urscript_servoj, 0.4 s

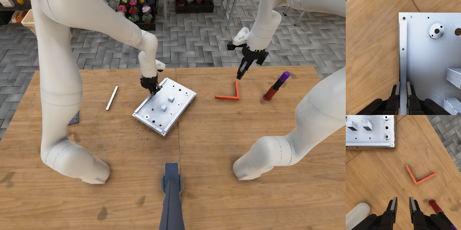R joints -1 9 -5 105 1 66 50, 410 -309 267, 0 0 -100, 81 -59 0, 25. L joints 27 38 -4 99 3 43 3, 467 94 76, 0 0 -100, -58 -81 0, 11. Camera -94 -2 808, 49 -1 -87, -2 -100 0
servoj([-0.0248, 0.1544, -0.0934, 1.8303, 0.0156, 1.1602, 0.8701]) # right
rq_move(182) # right
servoj([0.4784, 0.6671, -0.0636, 1.7356, 0.0530, 0.7439, 0.0529]) # left
rq_move(223) # left

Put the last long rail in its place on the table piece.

servoj([0.4771, 0.6739, -0.0636, 1.7382, 0.0536, 0.7338, 0.0534]) # left
rq_move(254) # left
